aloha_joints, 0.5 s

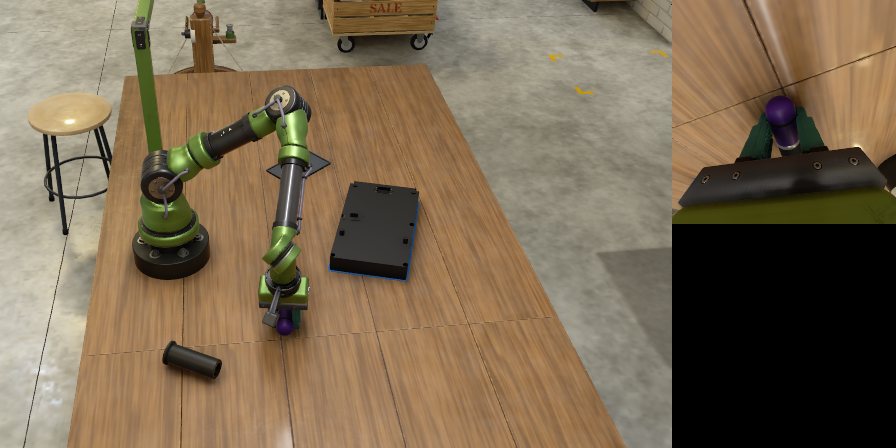R joints 0 57 -69 117 40 85 153, 235 -251 777, 4 21 -98, -98 18 0, 35. Camera 143 -1389 1902, 13 78 -61, 99 -14 3
[-0.002, 0.991, -1.212, 2.035, 0.702, 1.485, 2.663, 0.37]

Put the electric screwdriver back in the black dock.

[0.009, 0.901, -1.258, 1.945, 0.517, 1.568, 2.644, 0.27]
